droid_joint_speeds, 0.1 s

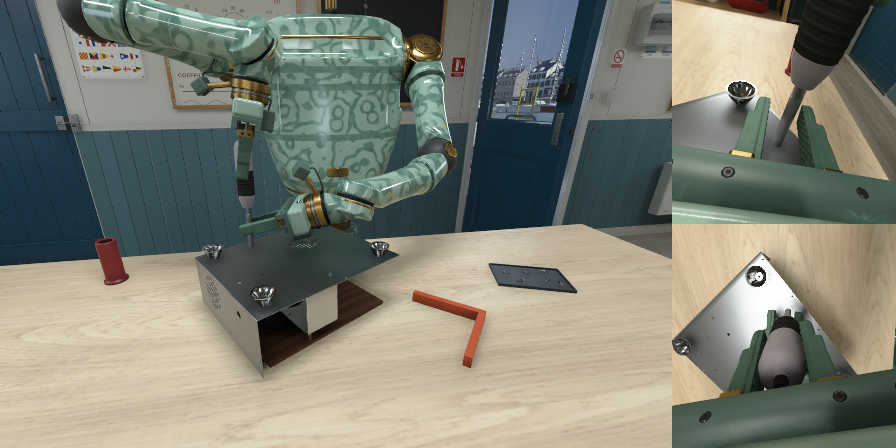R joints 109 45 -108 127 -128 106 -47, 386 -211 255, 7 -20 -98, -99 -9 -5, 31. L joints 45 1 -66 68 123 -52 114, 396 -207 150, -19 -95 -25, -98 20 0, 28. Torso joints 358. Base. Camera 980 -120 364, -93 13 -35, 14 99 -1

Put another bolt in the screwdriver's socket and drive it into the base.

[0.00, 0.00, 0.00, 0.00, 0.00, 0.00, 0.00, 0.81, 0.00, 0.00, 0.00, 0.00, 0.00, 0.00, 0.00, 0.75, 0.000, 0.000, 0.000, 0.00]
